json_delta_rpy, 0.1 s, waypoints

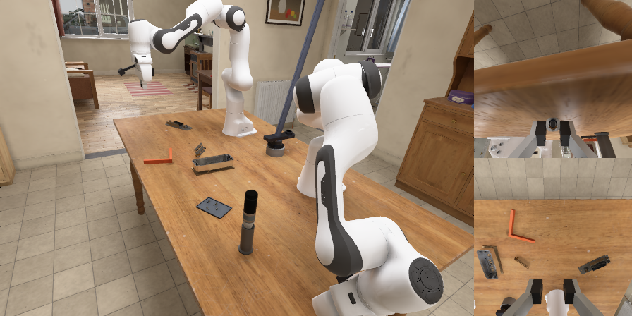R 600 -329 329, 0 0 -100, 0 -100 0, 24. L 396 796 21, -11 -48 -87, 98 -22 0, 16. Camera 879 1029 630, -47 -76 -45, -87 50 6

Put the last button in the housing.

{"right": {"position": {"x": 0.1, "y": 0.0, "z": -0.1}, "rotation": {"roll": 0.6, "pitch": -0.2, "yaw": -0.2}}, "left": {"position": {"x": -0.4, "y": -3.9, "z": 2.3}, "rotation": {"roll": 17.7, "pitch": -3.9, "yaw": -0.5}, "grip": 0.17}}
